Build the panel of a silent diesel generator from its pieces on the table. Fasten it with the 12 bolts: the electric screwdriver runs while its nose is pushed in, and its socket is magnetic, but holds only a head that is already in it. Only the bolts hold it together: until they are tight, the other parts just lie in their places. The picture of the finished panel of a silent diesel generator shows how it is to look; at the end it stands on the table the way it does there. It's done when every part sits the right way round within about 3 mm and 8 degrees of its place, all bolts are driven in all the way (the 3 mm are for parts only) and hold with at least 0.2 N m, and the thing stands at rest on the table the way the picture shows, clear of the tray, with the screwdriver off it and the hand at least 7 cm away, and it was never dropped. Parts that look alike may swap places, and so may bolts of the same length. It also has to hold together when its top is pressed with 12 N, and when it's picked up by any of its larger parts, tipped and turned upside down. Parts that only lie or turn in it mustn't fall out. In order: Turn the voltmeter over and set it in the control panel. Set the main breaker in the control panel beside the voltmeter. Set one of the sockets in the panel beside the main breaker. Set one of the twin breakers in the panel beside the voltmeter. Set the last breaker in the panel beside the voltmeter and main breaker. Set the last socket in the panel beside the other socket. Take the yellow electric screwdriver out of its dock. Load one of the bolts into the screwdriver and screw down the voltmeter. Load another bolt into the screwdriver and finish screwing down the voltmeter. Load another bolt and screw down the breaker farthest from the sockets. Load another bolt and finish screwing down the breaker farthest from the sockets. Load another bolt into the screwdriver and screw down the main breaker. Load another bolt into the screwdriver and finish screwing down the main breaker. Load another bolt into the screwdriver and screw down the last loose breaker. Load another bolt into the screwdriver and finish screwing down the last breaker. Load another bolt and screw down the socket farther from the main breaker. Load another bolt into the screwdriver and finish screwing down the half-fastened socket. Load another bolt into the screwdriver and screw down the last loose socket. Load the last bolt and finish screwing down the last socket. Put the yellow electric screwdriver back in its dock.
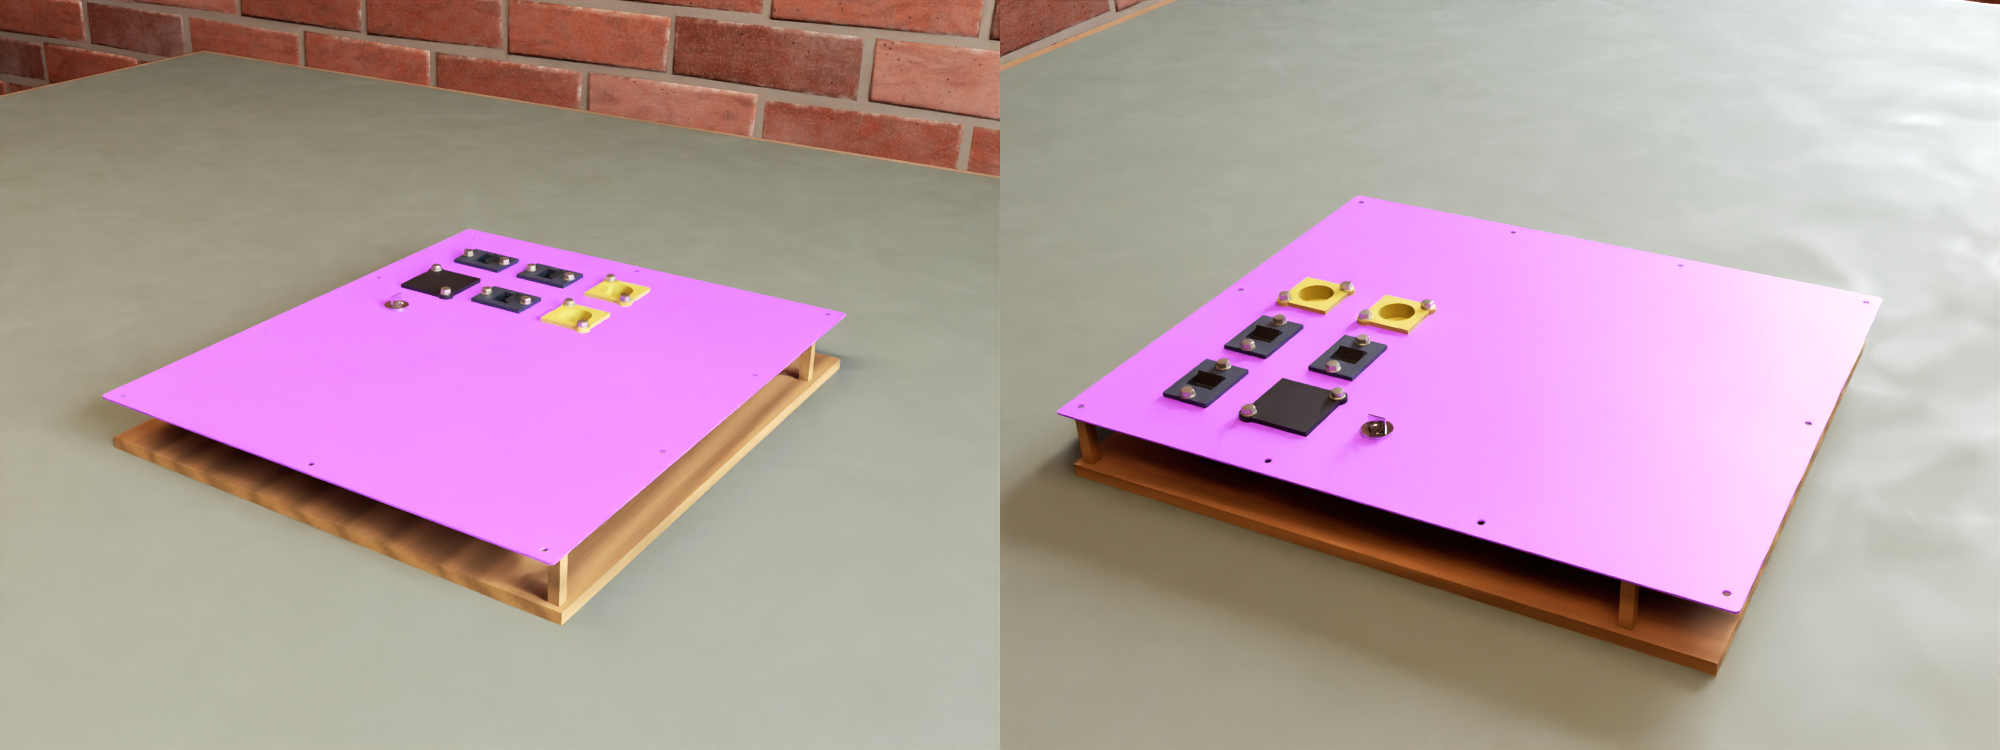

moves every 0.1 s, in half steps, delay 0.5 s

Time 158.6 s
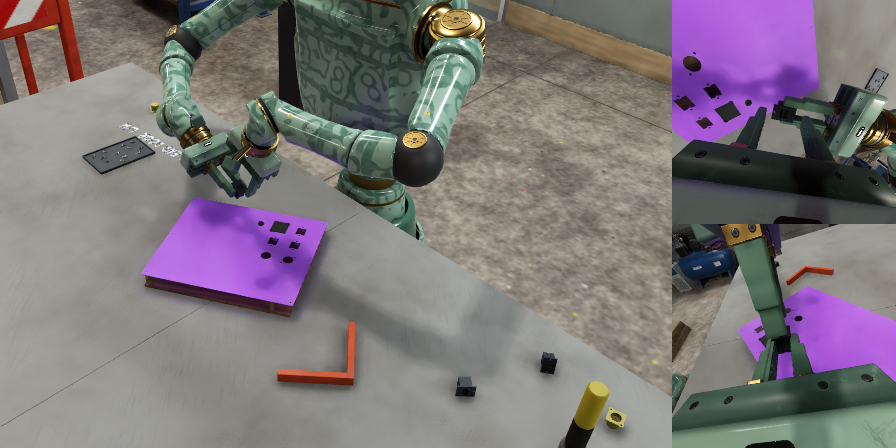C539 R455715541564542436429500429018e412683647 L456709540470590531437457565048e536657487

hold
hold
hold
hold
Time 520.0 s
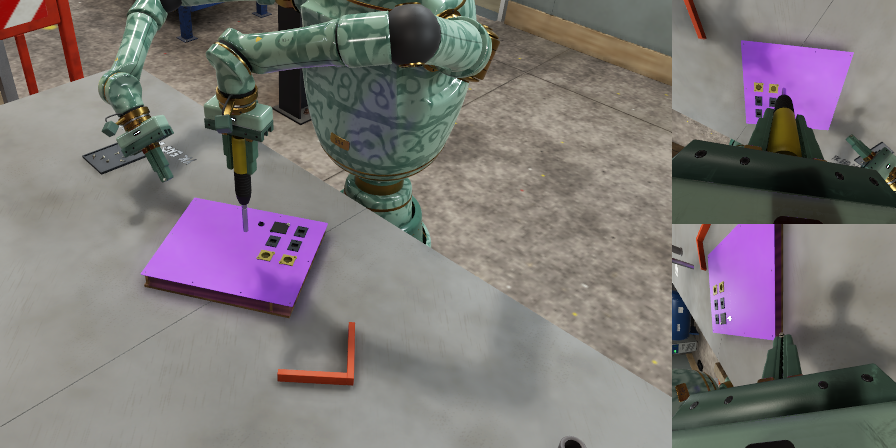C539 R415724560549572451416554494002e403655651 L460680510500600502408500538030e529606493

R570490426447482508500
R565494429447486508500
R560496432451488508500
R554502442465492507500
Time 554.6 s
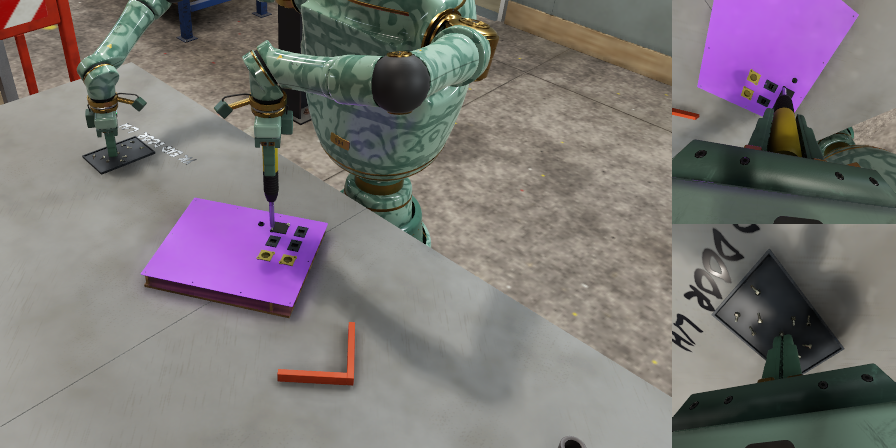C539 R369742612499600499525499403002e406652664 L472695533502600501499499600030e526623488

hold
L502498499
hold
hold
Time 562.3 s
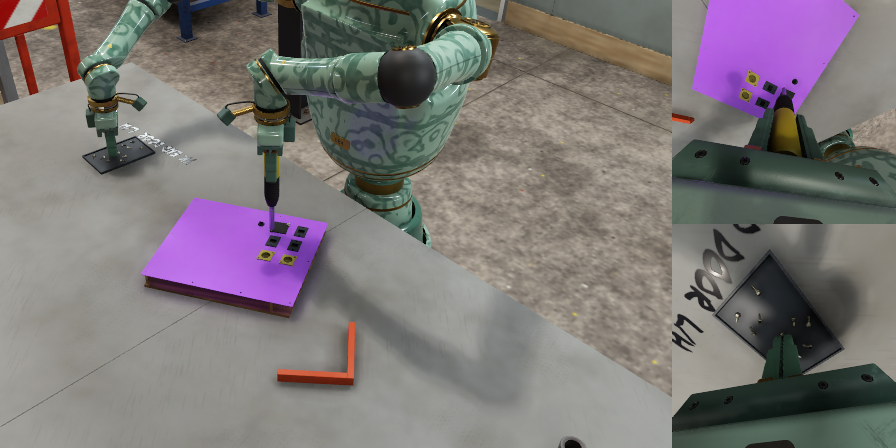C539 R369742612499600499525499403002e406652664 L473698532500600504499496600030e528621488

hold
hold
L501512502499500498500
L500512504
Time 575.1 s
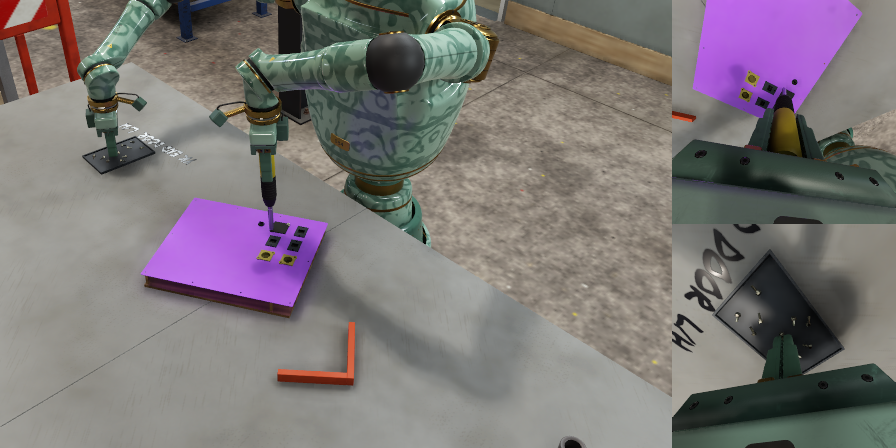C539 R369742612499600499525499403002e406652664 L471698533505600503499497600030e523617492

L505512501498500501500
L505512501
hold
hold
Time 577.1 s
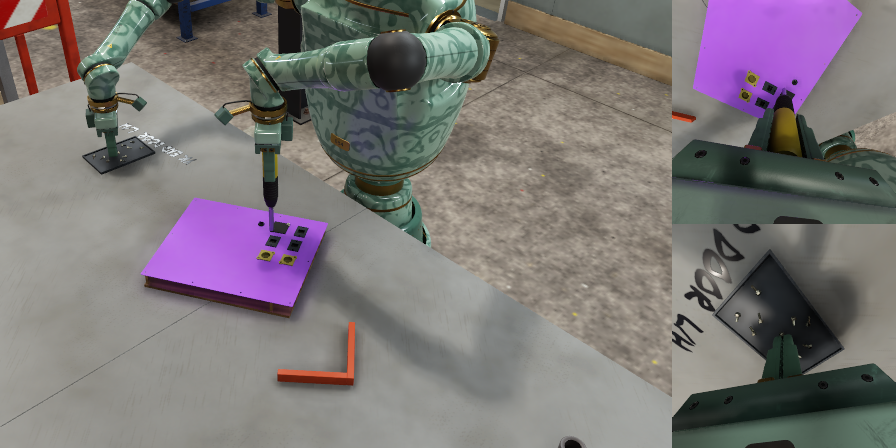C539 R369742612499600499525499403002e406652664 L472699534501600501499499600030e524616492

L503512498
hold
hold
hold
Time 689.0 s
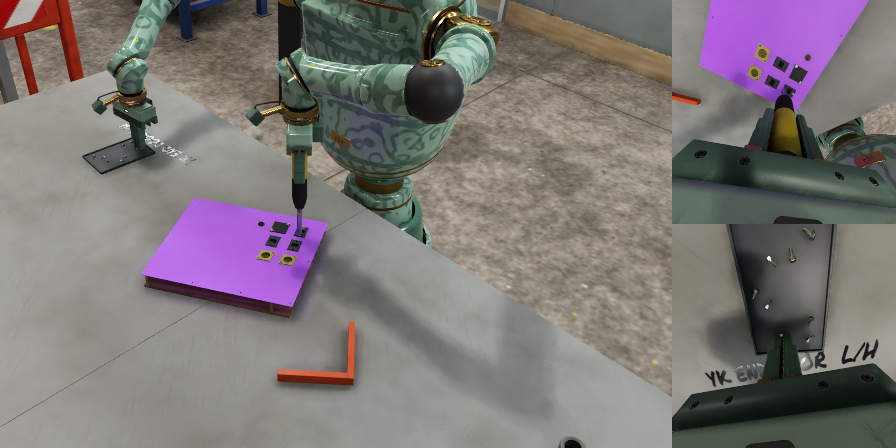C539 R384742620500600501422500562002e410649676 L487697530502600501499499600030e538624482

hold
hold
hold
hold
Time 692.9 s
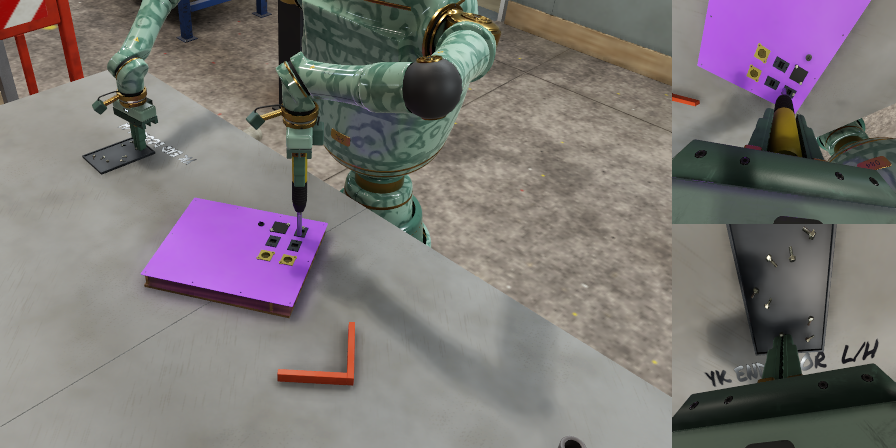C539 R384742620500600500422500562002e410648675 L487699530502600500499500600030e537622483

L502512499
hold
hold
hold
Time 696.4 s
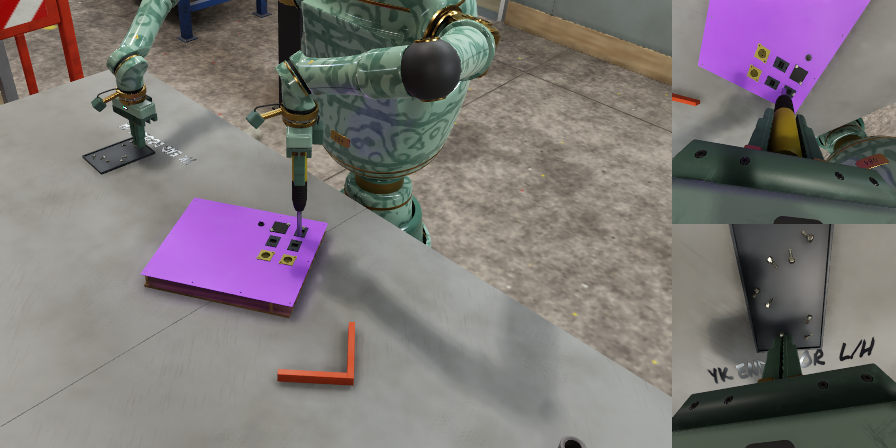C539 R384739620500600500422500562002e411647677 L487698530502600500499500600030e537616485

R559494416473466481500 L456478473
R562496412470466481500 L451480469
R562494412466466483500 L450484467500498500500
R560494413465466484500 L451486464
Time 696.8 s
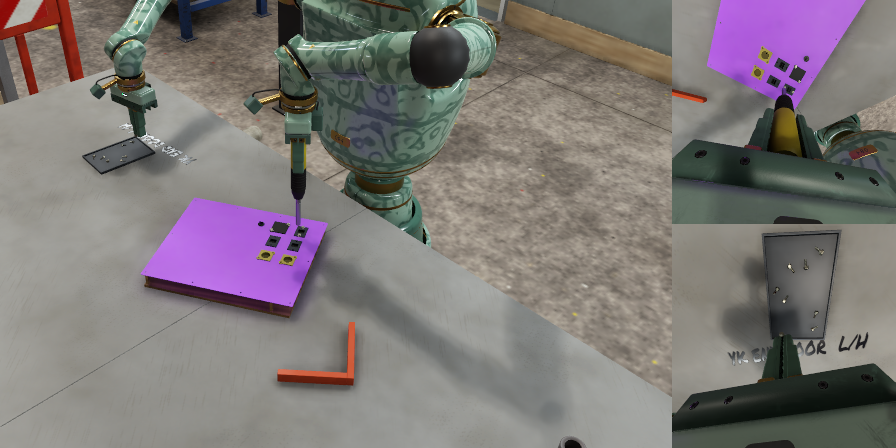C539 R386730617502600498419503558002e411645678 L486690529502600501499499600030e539611486

R559494416464468487500 L452486463
R559492416462468488500 L453484465
R563492414461470489500e491524461 L459486471
R562492412459472490500 L467488476498498501500
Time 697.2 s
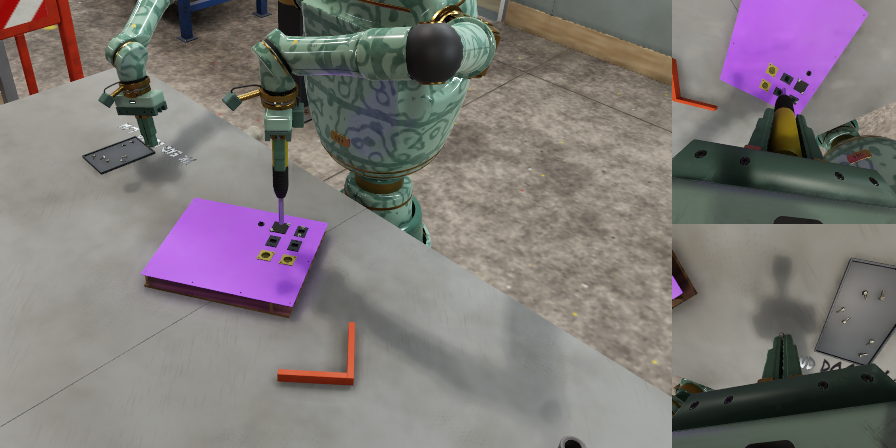C539 R397727600517597483410523537002e409647673 L478686524502600501499499600030e536610487

R561492410458472492500 L478492483
R562492412456474493500 L488492488
R562494412455476494500 L495496496
R560494413454478497500
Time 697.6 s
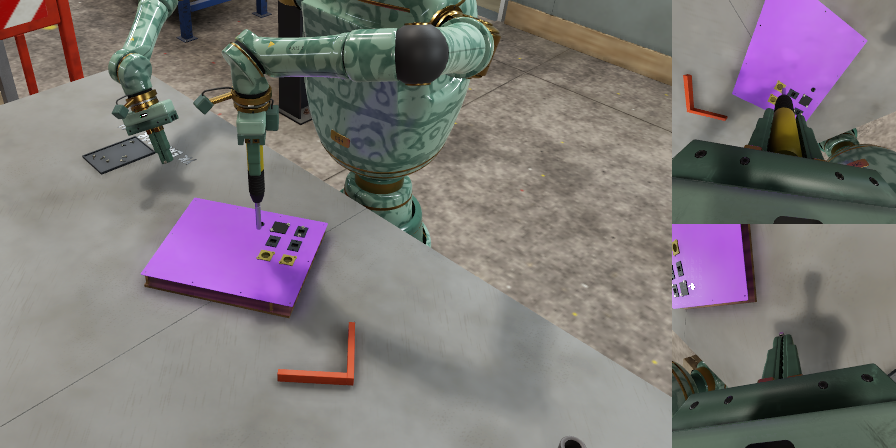C539 R411725579537586464408539501002e407652665 L466682515502600501498499600030e531612489

R561492415452480498500
R564490415452482498500
R564488415452484498500
R561488415452486498500
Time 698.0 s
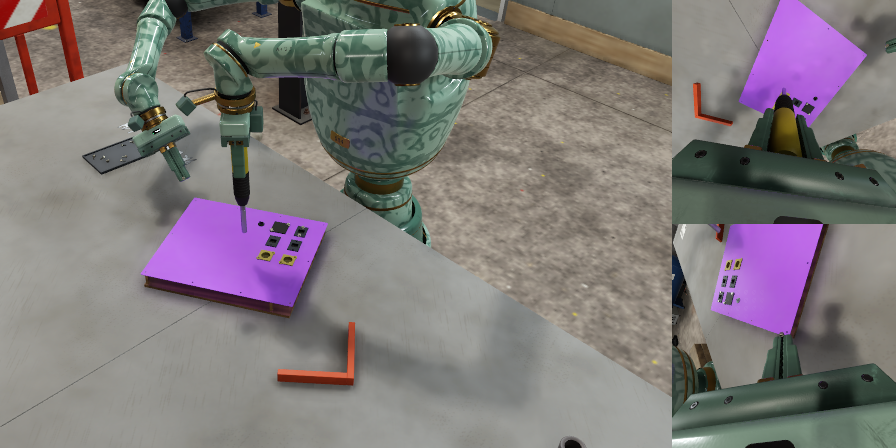C539 R424724560551570450414541469002e406660655 L460681511502600501497499600030e528613490

R557490420453490500500
R554494426459492501500
R546500437470496501500
R544506448481500500500
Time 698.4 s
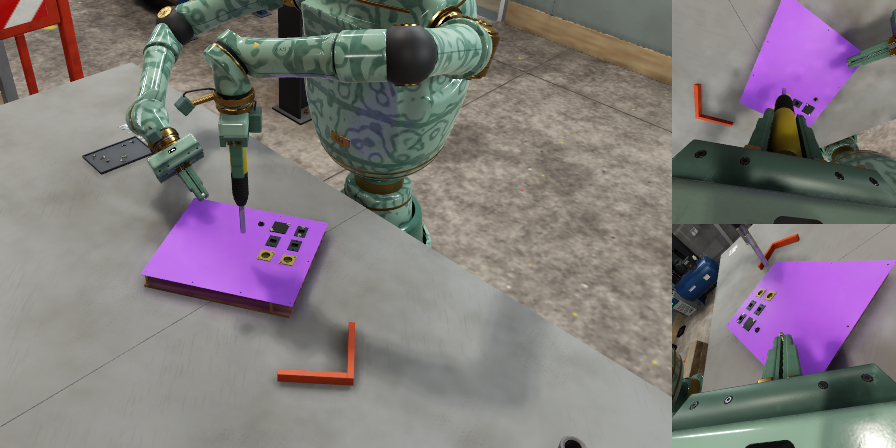C539 R436722544561552439421530446002e410673644 L460681510502600501497499600030e528613491

R538512459491500501500
R532512467
R522510478498500501500
R513506487
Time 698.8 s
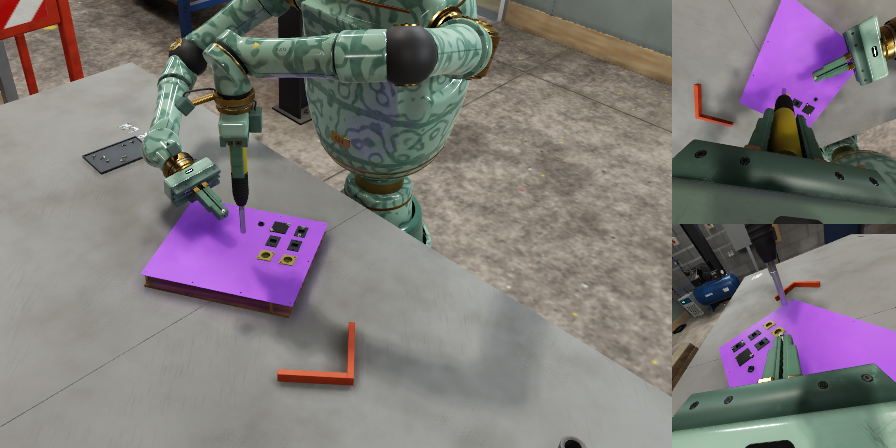C539 R450720524568526432428506431002e419686631 L460681510502600501497499600030e528613490

hold
hold
hold
hold
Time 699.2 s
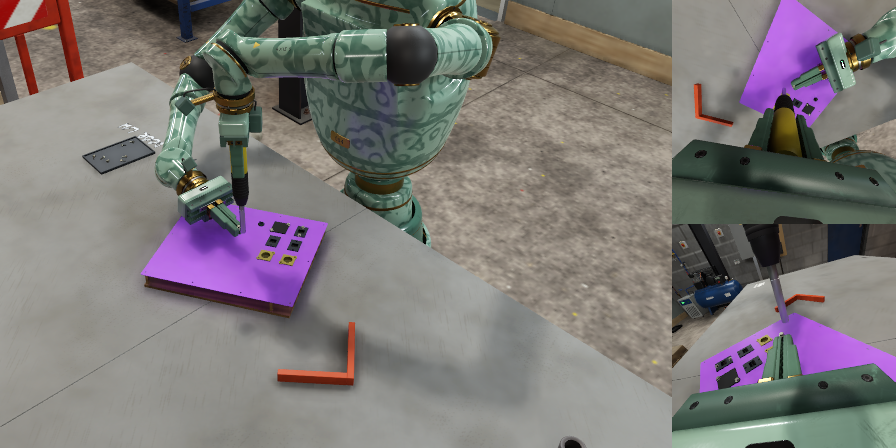C539 R458722514569521431429500430002e425691622 L460681510502600501497499600030e528613490

hold
hold
hold
hold
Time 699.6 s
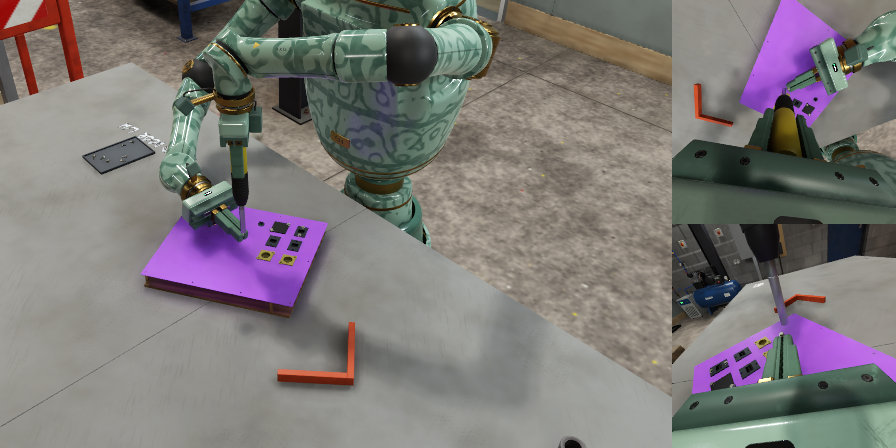C539 R460723513569520430429500430002e427692620 L460681510502600501497499600030e528613490

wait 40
L502496503
L501498509
L500500512
L500500512
L500502512
L501502509
L501504506
L502504503
L501504502
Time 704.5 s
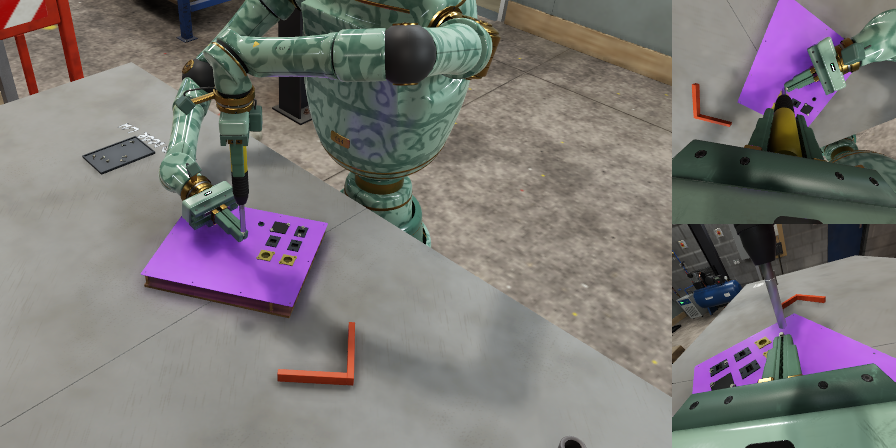C539 R460723513569520430429500430002e427692620 L460681512502600501497499600030e527613491

L500502500
L501496502
hold
hold
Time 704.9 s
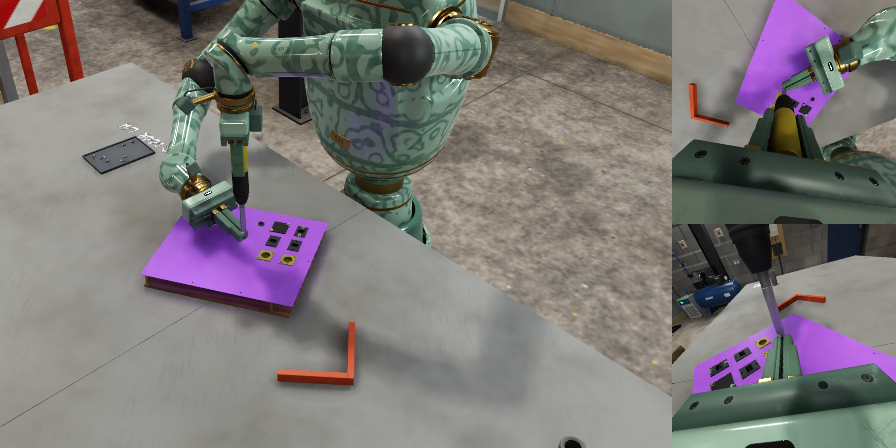C539 R460723513569520430429500430002e427692620 L460683514502600501497499600030e527613491

hold
hold
hold
hold
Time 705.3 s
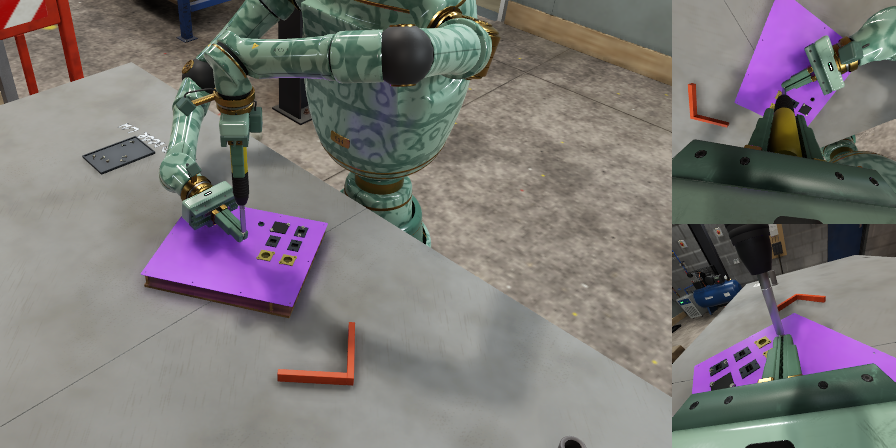C539 R460723513569520430429500430002e427692620 L460683514502600501497499600030e527613491

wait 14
L500498500
L499498498
L497498499
hold
L500498500
L502498499
L503498501499500503500
L504498502
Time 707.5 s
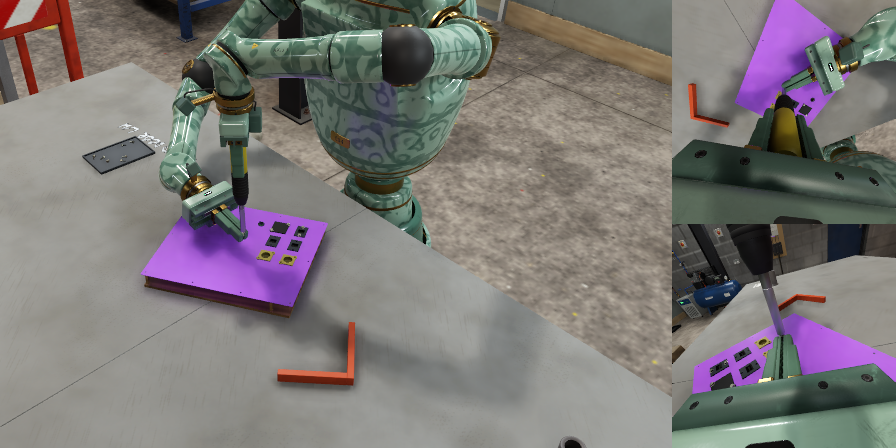C539 R460723513569520430429500430002e427692620 L459683513502600501497499600030e526613491

L501498502
L498498501500498500500
L498500501500484500500
L501498502498470501500
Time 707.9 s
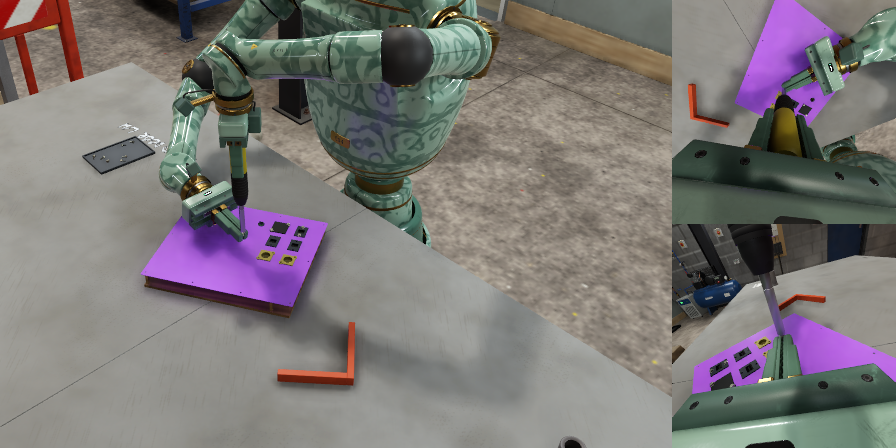C539 R460723513569520430429500430002e427692620 L459683513502600501497499600030e526613491

L501498502499462503500
L501498502501462502500
L500498500500462500500
L499498503500462500500
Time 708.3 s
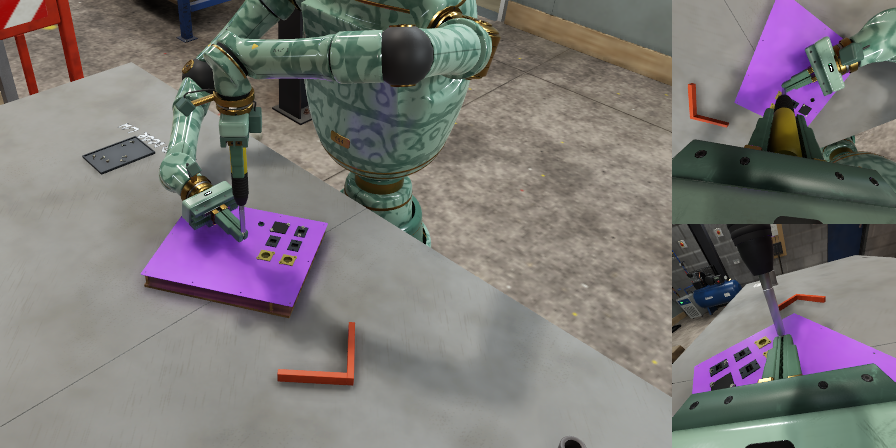C539 R460723513569520430429500430002e427692620 L459683513502600501495499600030e526613491

L501498502498462501500
L501498502499462503500
L500498500501462502500
L500498500500462500500
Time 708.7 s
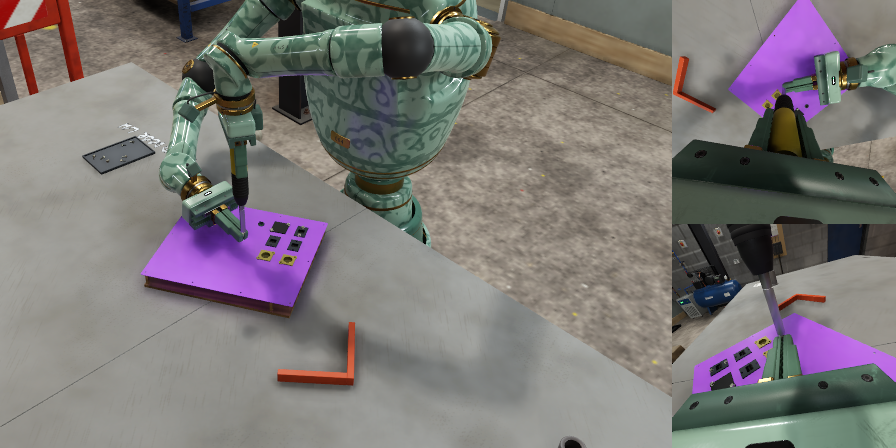C539 R460723513569520430429500430002e427692620 L459683513502600501468499595030e526611492

L499498503500462500500
L501498502498462501500
L501498502501462502500
L500498500501462502500
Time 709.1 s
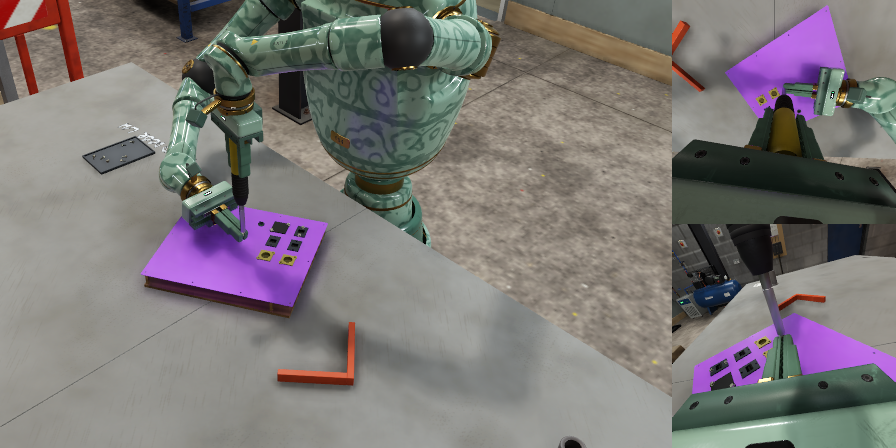C539 R460723513569520430429500430002e427692620 L459683513501600501442500581030e526608494

L500498500501462502500
L499496503500464500500
L499498503498478501500
hold
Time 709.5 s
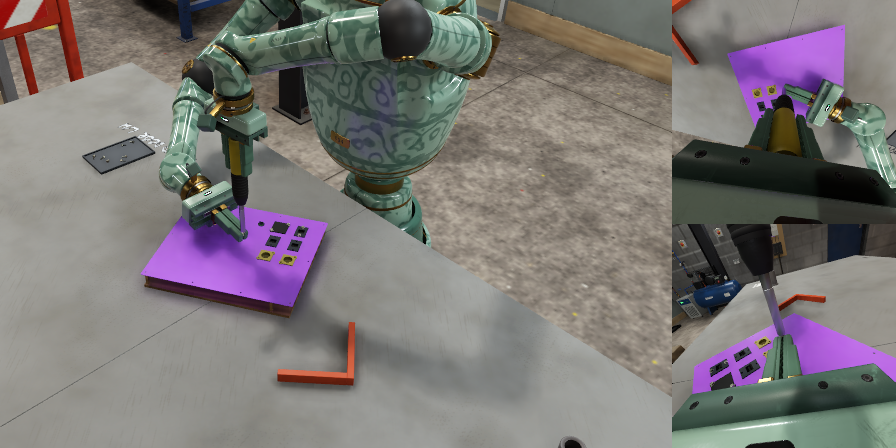C539 R460723513569520430429500430002e427692620 L459683513501600501423500564030e525605496

L500496500501500502500
L502496499
Le509530476
hold
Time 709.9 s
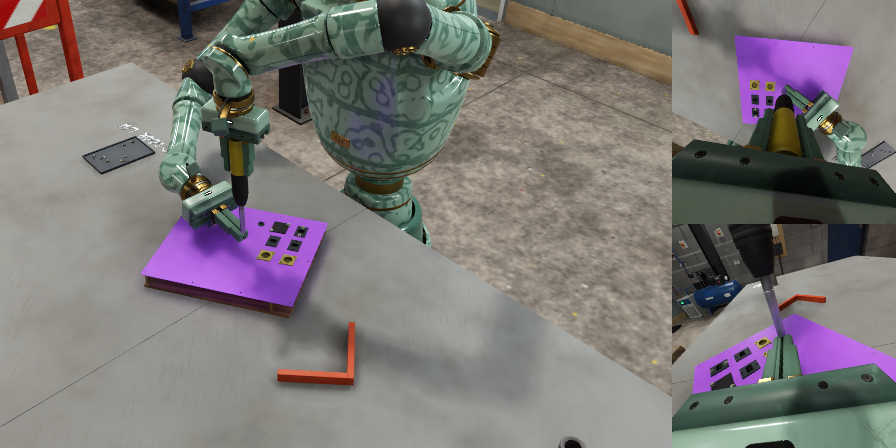C539 R460723513569520430429500430001e427692620 L459683513501600501407500537030e525603497

hold
hold
hold
hold
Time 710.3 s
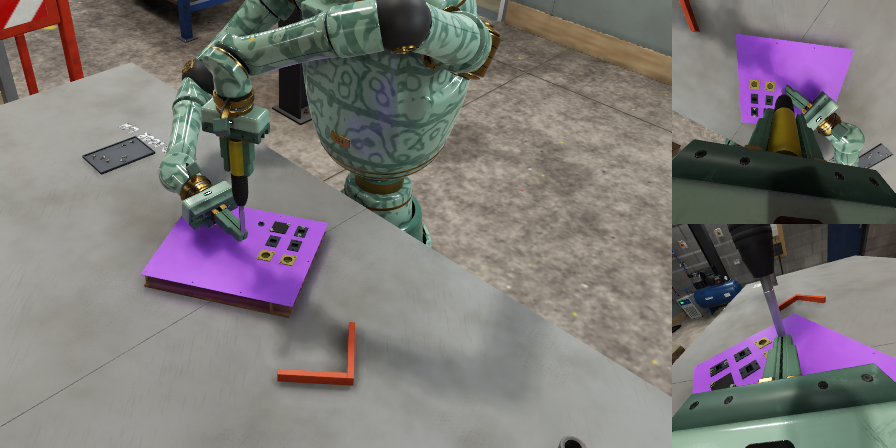C539 R460723513569520430429500430001e427692620 L459683513500600502407500537030e525602497

hold
hold
hold
hold
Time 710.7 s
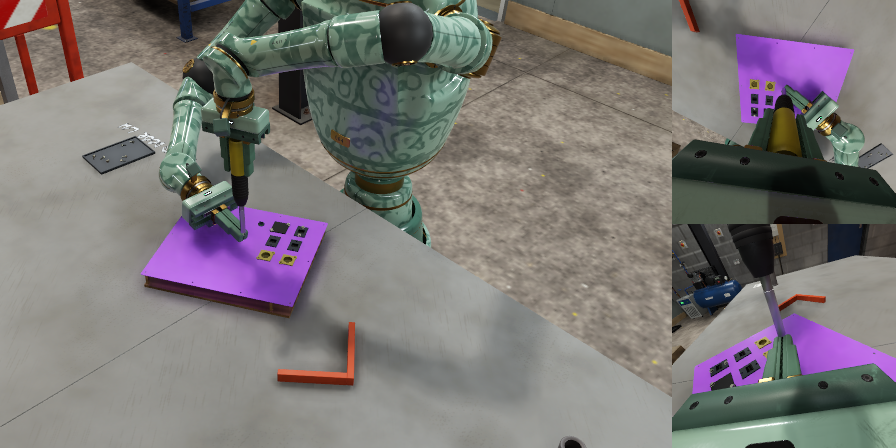C539 R460723513569520430429500430001e427691620 L459683513500600502407500537030e526606495

hold
hold
hold
hold
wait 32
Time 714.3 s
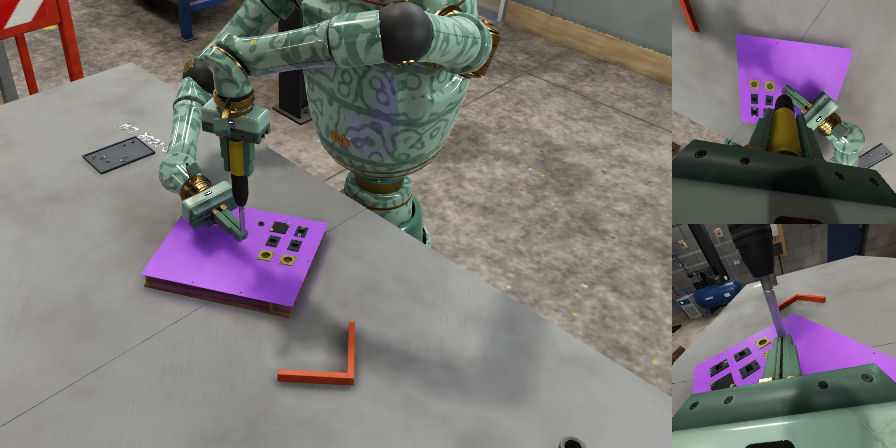C539 R460723513569520430429500430001e427691620 L459683513500600502407500537030e526606495

hold
hold
hold
hold
hold
L501496502499500503500
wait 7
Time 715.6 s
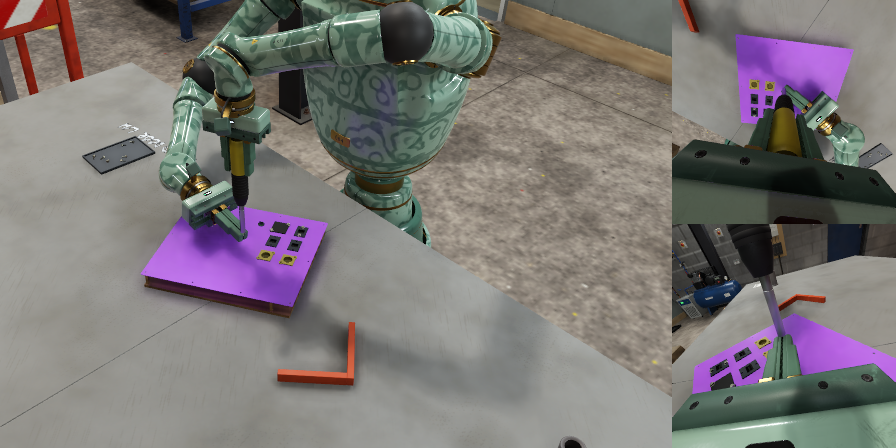C539 R460723513569520430429500430001e427691620 L459683513500600501407499537030e526606495

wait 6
R501500502500500500514
R501500502500500500508
hold
hold
hold
hold
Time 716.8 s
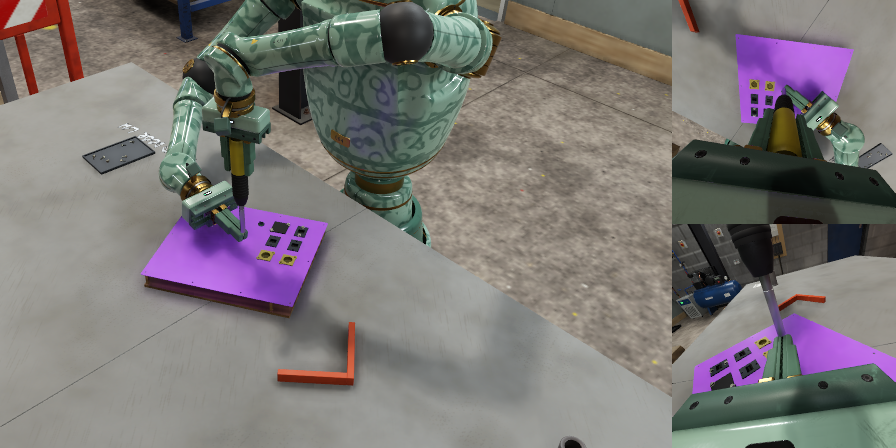C539 R460723513569520430429500430001e427691620 L459683513500600501407499537030e526606495

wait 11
R498498504
R493494511
R479492524
R464488540501500502500
R449488556502498508500 L501496502
R438492567503496517500 L502490503
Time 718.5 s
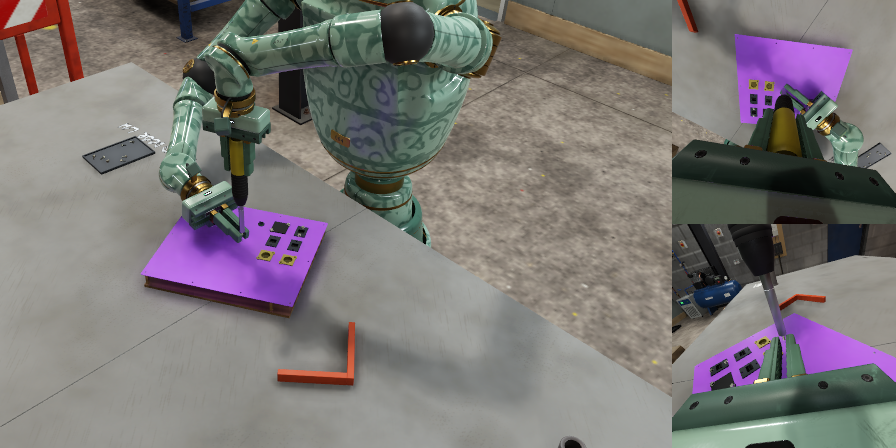C539 R460723513569520430429500430008e427691620 L459683513499600501407499537030e526606494

R433500575505496525500 L514488508
R434506577508494533500 L530494515
R435506578509490539500 L546498522
R433508579512488539500 L556500523501500497500
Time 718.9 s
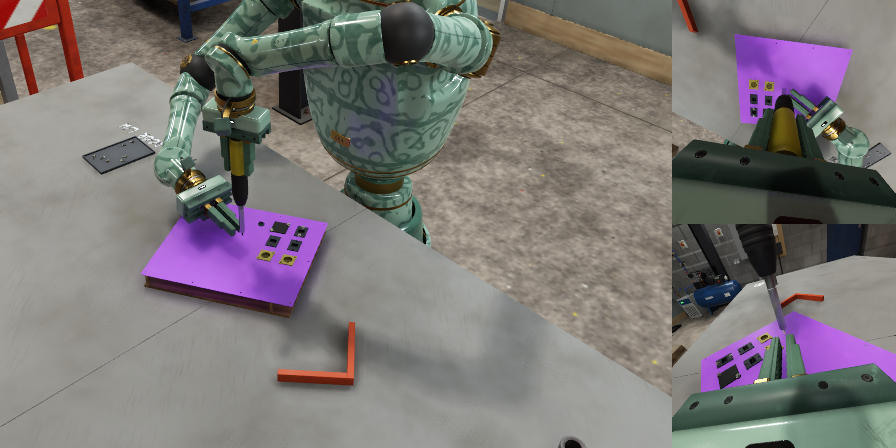C539 R455721518568521430429500430008e424690625 L459683513499600501407499537030e526606494

R432508580512488539500 L561498524
R431510583512486539500 L561500524
R430508581515484540500 L558502523
R429506577515484540500 L554506524
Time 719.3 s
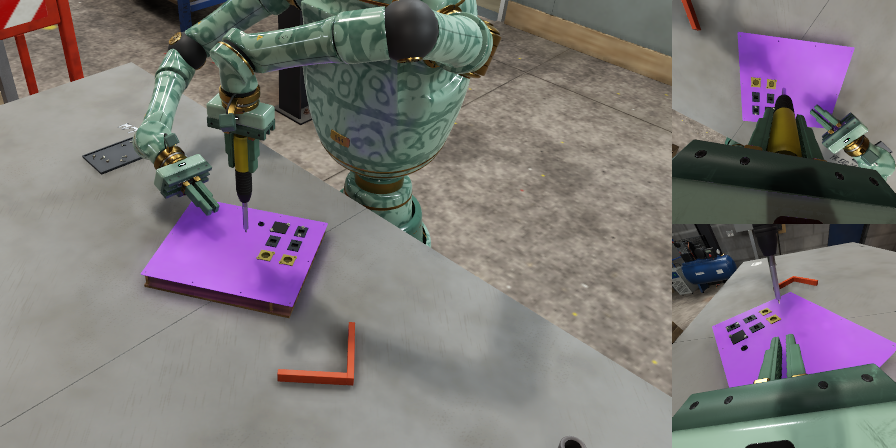C539 R441721533565536433431490428008e415682639 L462682515499600501407499537030e528604494

R429506577516482539500 L545512520
R431508579517480536500 L530518512
R428508578517480536500 L517526506
R427506581517480536500 L509534504
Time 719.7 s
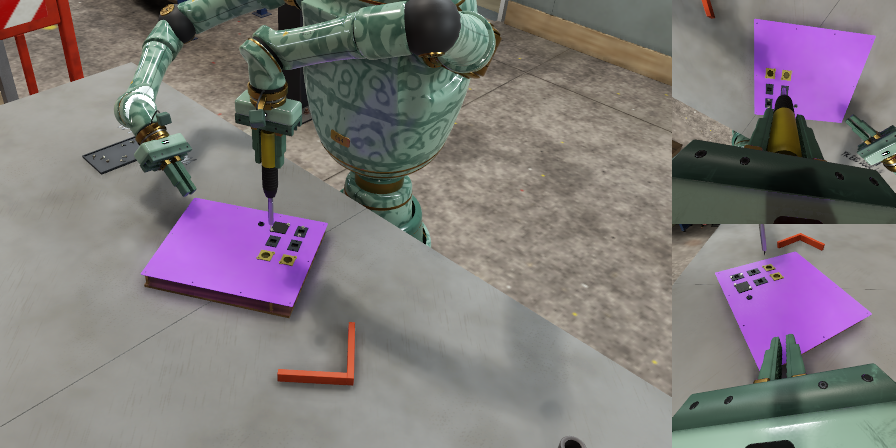C539 R428723548558556441441478422008e409670650 L472682519500600501407499537030e536601492

R428504582519478535500 L504532502
R428502582520478534500 L501522502
R429502584522478533500 L501510502
R427502585523476531500 L501502502
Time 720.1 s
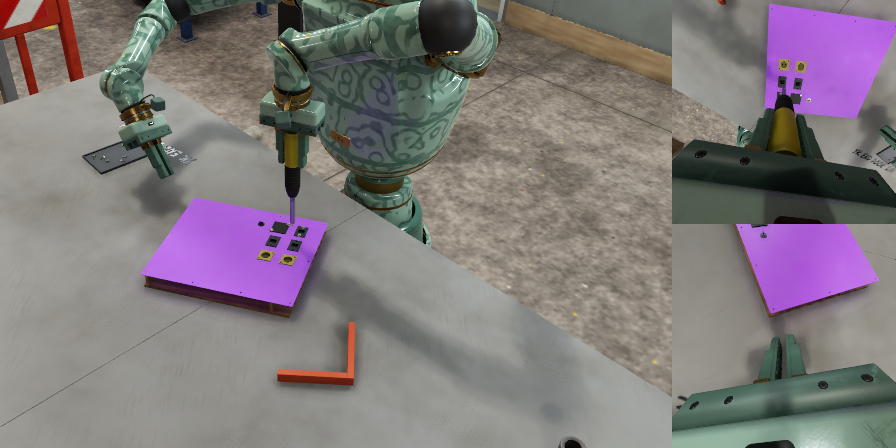C539 R411725568543579456461473412008e407660658 L483686524500600501407499537030e541600490

R431502583525478530500
R435504578524478528500
R446508565521480523500
R460520547515486517500
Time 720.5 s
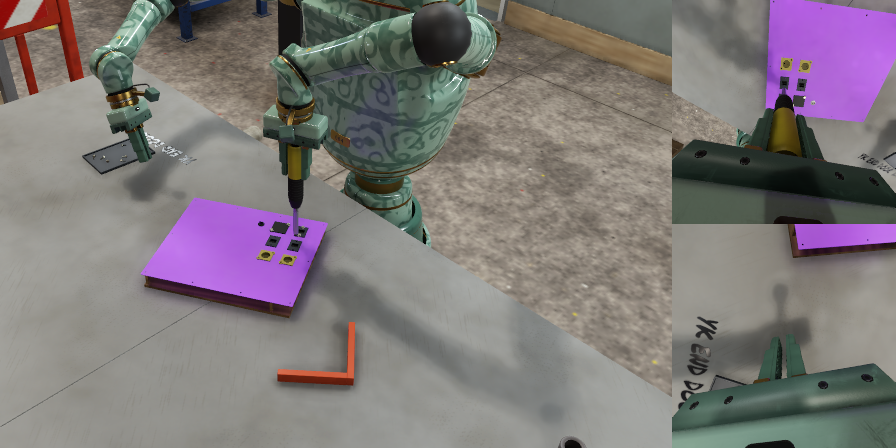C539 R395726585526593473482477404008e407653664 L484693524500600502407500537030e539604489

R477534528511492510500
R488542512
R495540503
R499528503
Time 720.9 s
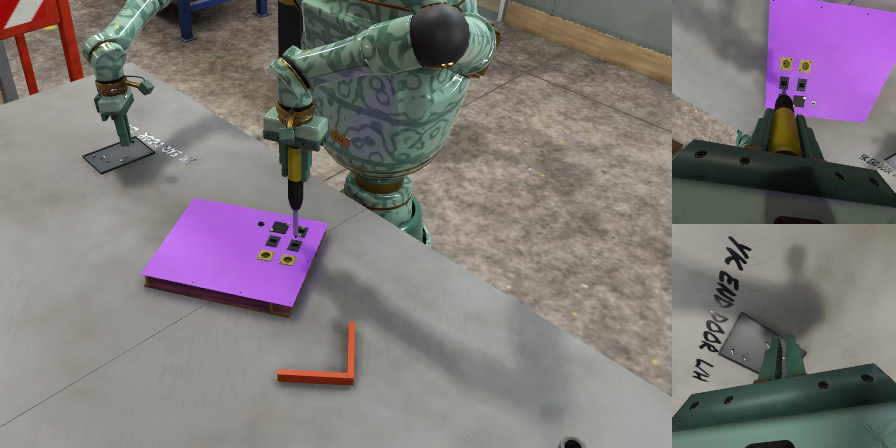C539 R380727603508599491502491400008e407649668 L484693524500600502407500537030e539604489

R501516502
hold
R500500500
hold
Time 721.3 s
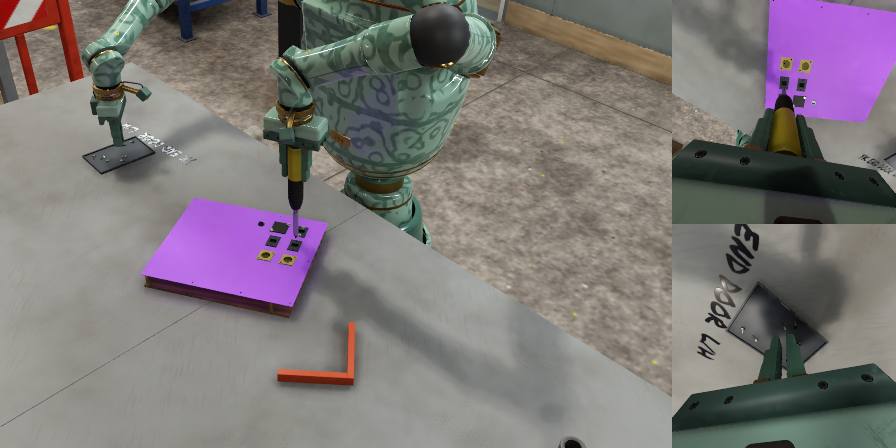C539 R374733609500600500510500400008e407650667 L484693524500600502407500537030e539604489

hold
hold
hold
hold
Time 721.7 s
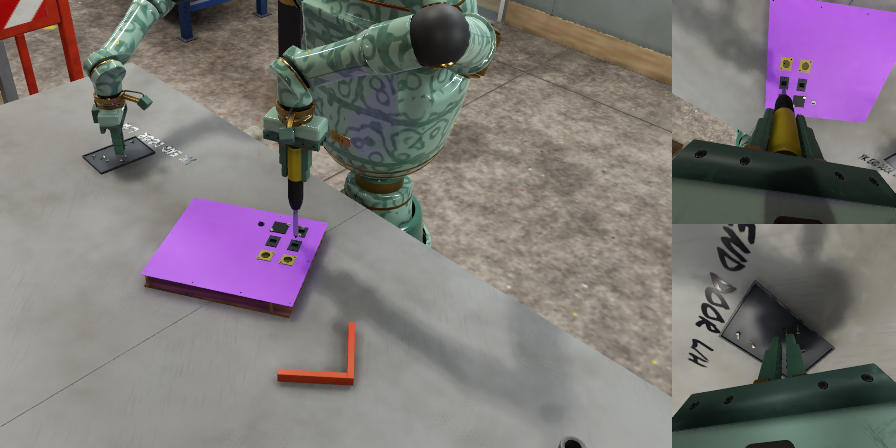C539 R374738610500600500510500400008e407652666 L484693524500600502407500537030e539604489

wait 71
R500502500
R502508499500498500500
R502510499501496502500
R500510500
R500510500498498501500
R500510500
R500510500500500500500
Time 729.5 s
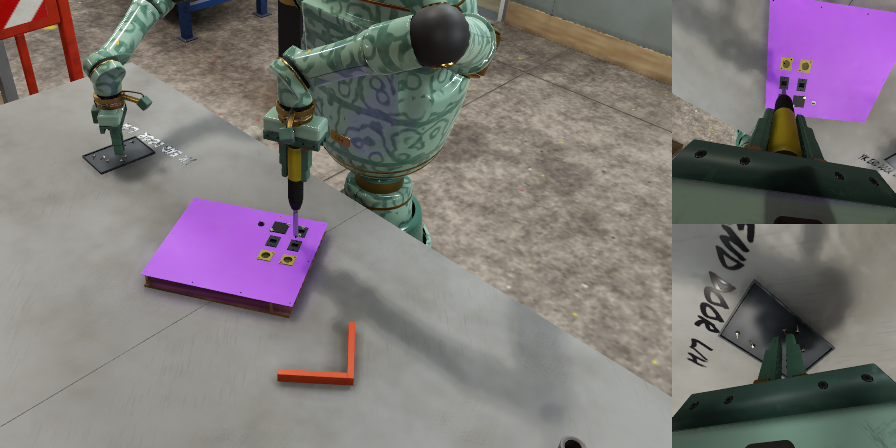C539 R374738609500600500510500400008e407652666 L484693524500600502407500537030e539604489

R500508500
R500506500
R500498500
hold
